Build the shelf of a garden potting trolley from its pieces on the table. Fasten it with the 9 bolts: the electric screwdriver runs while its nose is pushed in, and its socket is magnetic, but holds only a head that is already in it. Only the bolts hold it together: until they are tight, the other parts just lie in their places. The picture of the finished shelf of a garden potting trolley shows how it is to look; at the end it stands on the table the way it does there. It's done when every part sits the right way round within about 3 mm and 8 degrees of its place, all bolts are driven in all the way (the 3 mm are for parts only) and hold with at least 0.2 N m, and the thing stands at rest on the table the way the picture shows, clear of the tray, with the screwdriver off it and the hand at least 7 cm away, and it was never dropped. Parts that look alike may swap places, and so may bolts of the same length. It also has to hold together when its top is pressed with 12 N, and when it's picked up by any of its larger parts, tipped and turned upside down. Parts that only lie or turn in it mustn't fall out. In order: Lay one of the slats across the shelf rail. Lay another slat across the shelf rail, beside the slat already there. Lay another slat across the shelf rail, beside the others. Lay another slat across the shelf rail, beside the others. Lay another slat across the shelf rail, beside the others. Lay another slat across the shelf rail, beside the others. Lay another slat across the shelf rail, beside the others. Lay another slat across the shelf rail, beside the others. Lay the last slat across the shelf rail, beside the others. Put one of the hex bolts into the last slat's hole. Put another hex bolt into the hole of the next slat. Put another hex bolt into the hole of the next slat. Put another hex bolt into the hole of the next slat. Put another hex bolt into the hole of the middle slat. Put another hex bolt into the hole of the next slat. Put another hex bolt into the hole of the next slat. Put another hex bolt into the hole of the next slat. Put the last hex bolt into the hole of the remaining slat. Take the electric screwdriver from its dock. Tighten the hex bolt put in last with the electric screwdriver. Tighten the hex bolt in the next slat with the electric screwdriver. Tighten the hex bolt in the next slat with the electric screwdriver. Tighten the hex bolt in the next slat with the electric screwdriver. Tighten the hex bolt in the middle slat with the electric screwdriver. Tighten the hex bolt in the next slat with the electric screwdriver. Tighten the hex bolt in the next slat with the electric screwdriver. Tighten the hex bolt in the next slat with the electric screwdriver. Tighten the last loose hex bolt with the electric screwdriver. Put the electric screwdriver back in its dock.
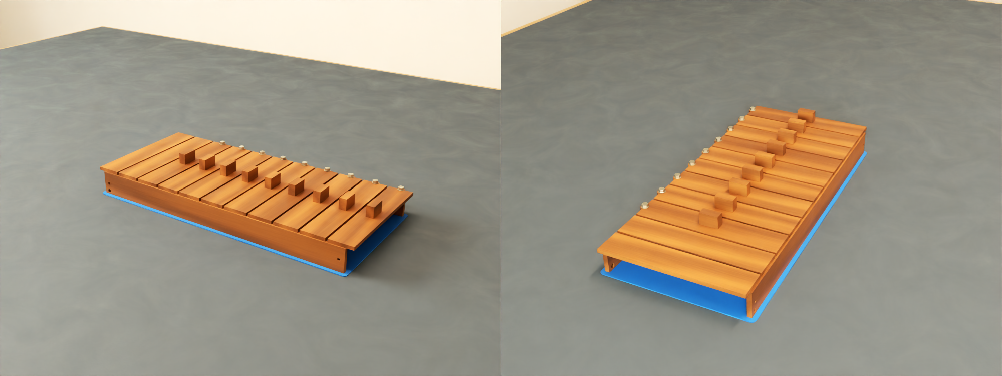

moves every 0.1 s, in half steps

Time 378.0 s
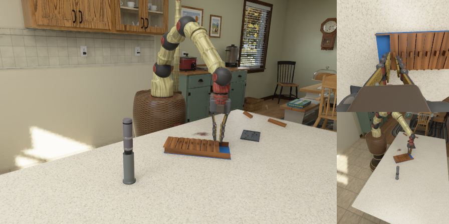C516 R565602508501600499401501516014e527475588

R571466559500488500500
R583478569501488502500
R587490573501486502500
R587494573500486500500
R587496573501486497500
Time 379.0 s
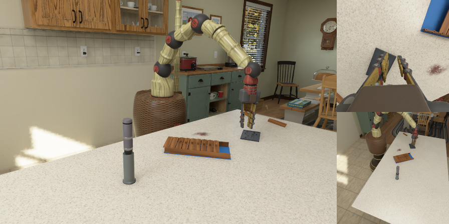C516 R607598542500600499400500493028e548470607

R585498570502486499500
R585494570501486497500
R585494570501486497500
R585496572501486497500
R583498573500486500500
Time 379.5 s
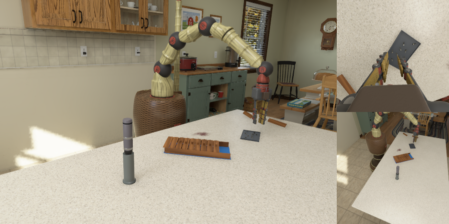C516 R631598562500600499402500479028e559472615

R583494573500486500500
R585494572501486497500
R585496572501488497500
R585496572502488499500
R583496573502488499500
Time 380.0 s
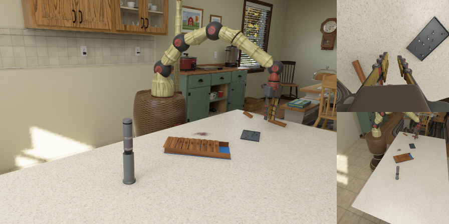C516 R654598580500600499405499468028e570478623

R585498572501488497500
R585500572501488497500
R585502570501490497500
R585506568501490497500
R574514562499492498500
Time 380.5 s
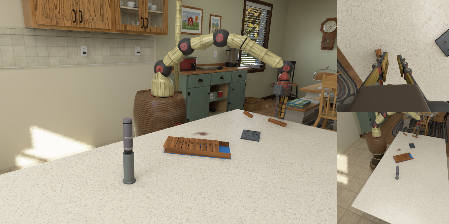C516 R676600598500600500409500459028e583488631

R563520554500492500500
R547526541
R530530527501496497500
R515524515
R503512505501500497500
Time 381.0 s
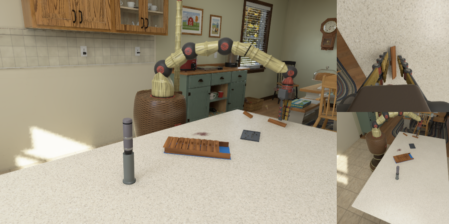C516 R686606606500600499410500456028e591500635

R498506501
R496504500
R498502501
R498500501
hold
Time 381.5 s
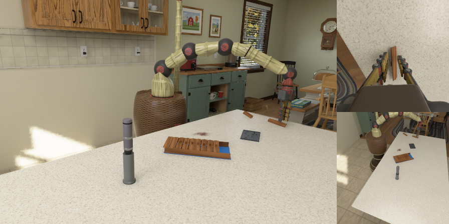C516 R686608606500600500410500456028e591501635

R496498500
hold
R496496500
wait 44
R497504499
R495516496
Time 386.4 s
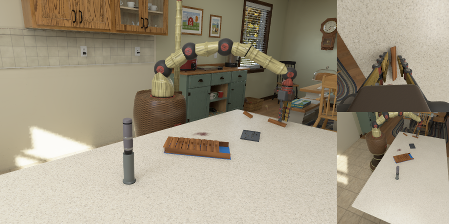C516 R686609606501600500410501456028e591501635

R495524496500498500500
R496524497
R498514501
R498504501
hold
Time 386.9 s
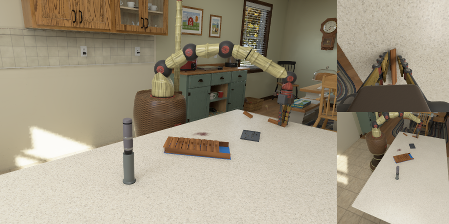C516 R686614606500600500410500456028e592504635

R496496500500500500472
hold
hold
hold
hold
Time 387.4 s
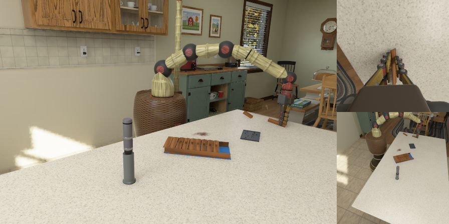C516 R686614606500600500410500456009e592505635

hold
hold
R498498501
hold
hold
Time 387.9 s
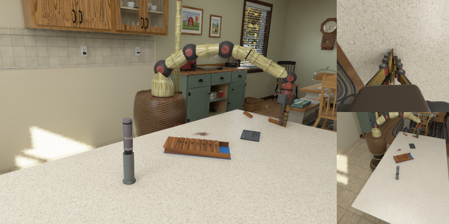C516 R686614606500600500410500456002e592505635

R496498502500500500514
R496498502500500500503
R496498500500500500505
R492498498
R488494495499500498506
R486492496
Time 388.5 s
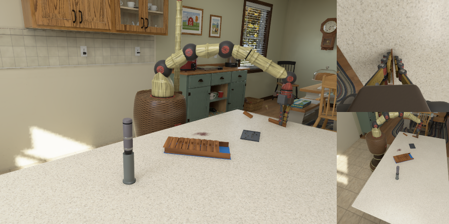C516 R685615605500600500410500456008e592504635

R486494496500500500510
R489500497
R492504498500500500509
R493502499
R493500499500500500507
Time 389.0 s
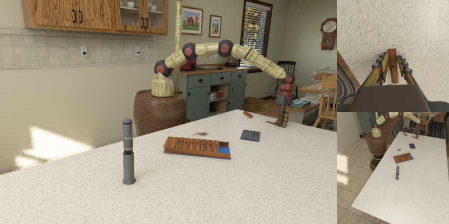C516 R683615604500600499410500456028e591503634

R495498498
R495496498
hold
R496492500
R496486502
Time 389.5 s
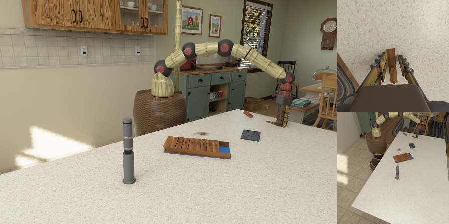C516 R683615604500600500410500456034e591503634

R495476503
R490472515
R482474526500500500488
R480482534
R484488529
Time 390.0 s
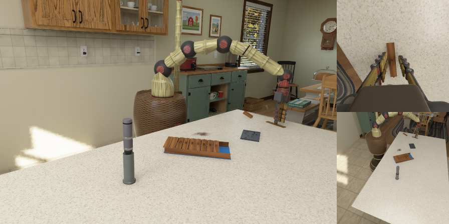C516 R680611608500600499410500456034e589496636

R488494520
R491498512
R494494506
R494494506
hold
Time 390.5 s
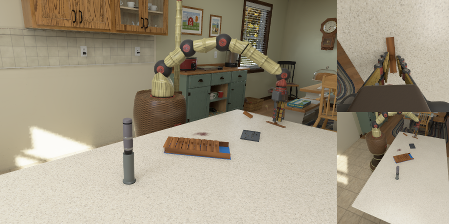C516 R679610611500600499410500456022e588494638

R496496505
hold
hold
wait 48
R498498501501498497500
R501506502501496497500
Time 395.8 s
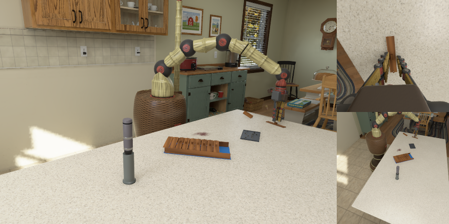C516 R679611612500600500411500455022e588494638

R501514502500494500500
R499518503500492500500
R498514501500494500500
R496504500
R496498500
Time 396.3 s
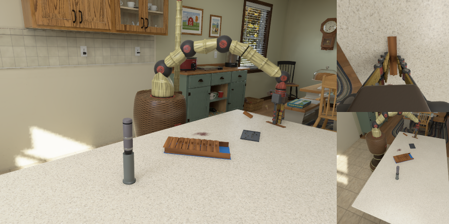C516 R679615612500600500413500451022e589496638

hold
R498496501500500500484
hold
hold
hold
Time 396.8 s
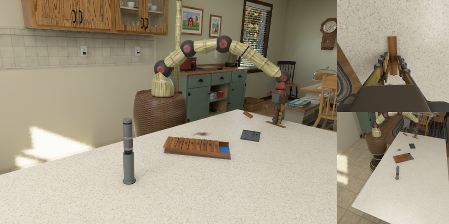C516 R679615612500600500413500451022e589497638

hold
hold
hold
hold
hold
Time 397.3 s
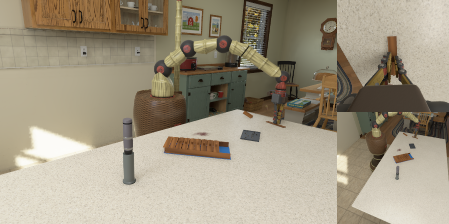C516 R679615612500600500413500451007e589496638

R497496499500500500497
hold
hold
hold
hold
R496496502
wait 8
R497490499
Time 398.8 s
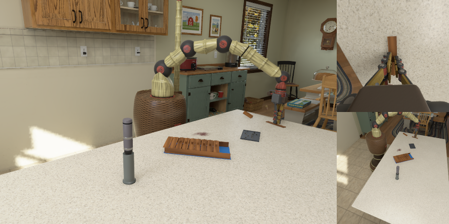C516 R679615612500600500413500451007e589497638

R498478501
R493458495
R482438487
R464432467499504498500
R444440446500508500500
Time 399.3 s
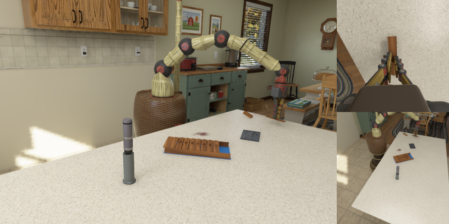C516 R675603608501600499412500453007e585489637

R428456430500510500500
R421472422501512502500
R417482422501512502500
R417490422500512500500
R416492425500514500500
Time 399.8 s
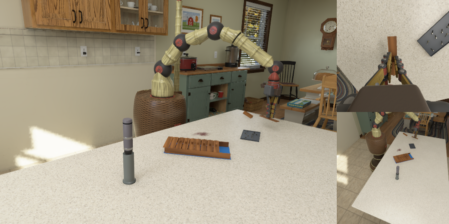C516 R655598588501600500408501462007e573477629

R415494423498514501500
R415496423499514503500
R417498422499514503500
R417496422500516500500
R417496422500516500500
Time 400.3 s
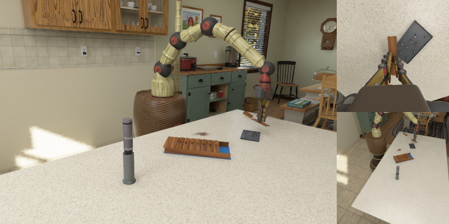C516 R634599569501600500403501475007e562472620

R417494422498516501500
R417496422498516501500
R417498422498516501500
R416496420500516500500
R417496422501516502500
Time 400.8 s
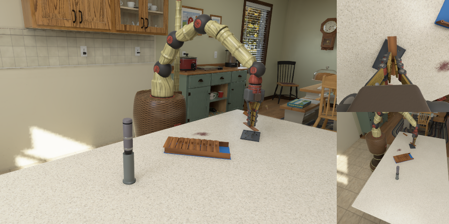C516 R614598548501600500401501489007e552470610

R417496422499516503500
R417496422498514501500
R417496422498514501500
R417498422498516501500
R417500422498516501500
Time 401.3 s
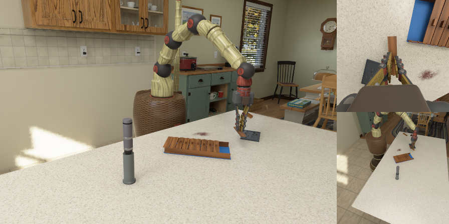C516 R593598528500600500400500502007e542471600

R416500420500516500500
R417500422500516500500
R423504428498514501500
R429506436498512501500
R442512447498510501500
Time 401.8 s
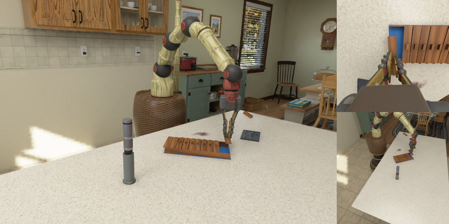C516 R574600509501600500401501514007e533475590

R454518457498508501500
R471520472
R486514487498502501500
R497508499
R500504504
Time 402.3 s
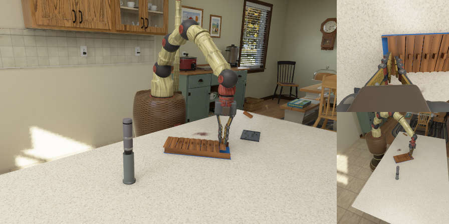C516 R568605504500600500402500517007e531480585

R502502504
R501502502
R499500503
R499498503
hold
hold
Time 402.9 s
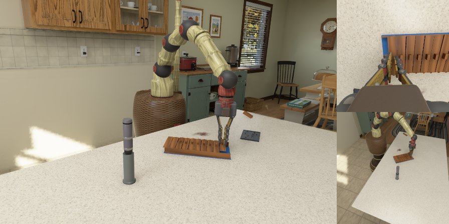C516 R569606504500600500402500517007e531480585

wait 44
R499498503
R499500503
R499504503
R501504502
R501506502
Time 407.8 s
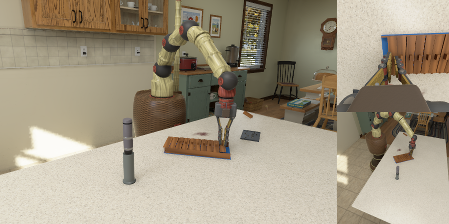C516 R569607504500600500402500517007e531481585

R499504503
R499506503
R499504503
R499504503500502500500
R499496503500500500500
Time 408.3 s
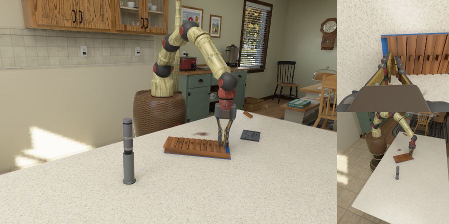C516 R569608504500600500402500518007e531482584

hold
hold
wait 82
R499496503500500500507
hold
hold
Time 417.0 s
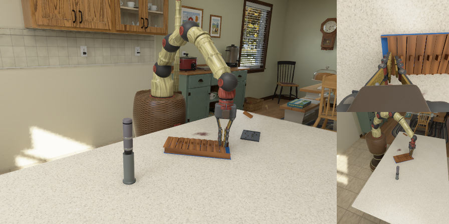C516 R569608504500600500402500517007e531481584

hold
hold
R499484503
R500470504
R512456526499486498500
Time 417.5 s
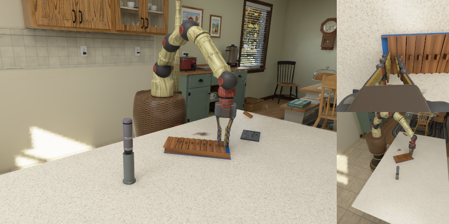C516 R569606504500600500402500517014e531480585

R525452555500470500514
R539460581498456501500
R545474596500448500500
R550488605500444500500
R552492604501442502500
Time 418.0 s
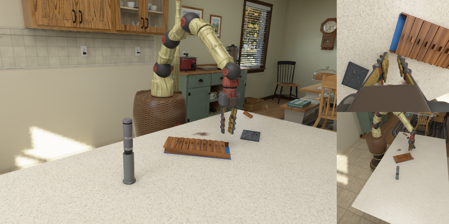C516 R578598523501600499402500480029e533468598

R551496607501442502500
R550496605502442499500
R548496606502442499500
R547496604502442499500
R548498606503440501500
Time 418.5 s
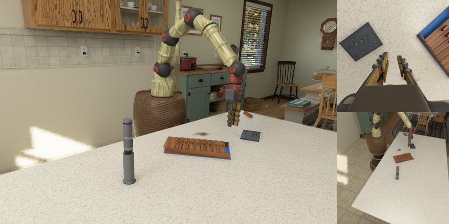C516 R591598550500600499425499434028e538461613

R549496603502440499500
R550494600502438499500
R546496602502438499500
R546498602502438499500
R548498601502438499500
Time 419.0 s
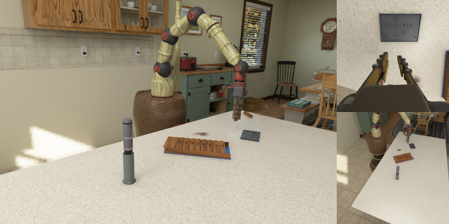C516 R603598574500600499465499406028e543458626

R548496601502438499500
R547496600502438499500
R547496600502438499500
R547498600502438499500
R547498600502438499500
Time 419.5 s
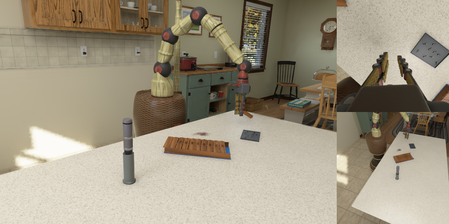C516 R617598602500600499524499403028e548456638

R547498600502438499500
R548496601502438499500
R548496601502438499500
R546496602502438499500
R546496602502438499500
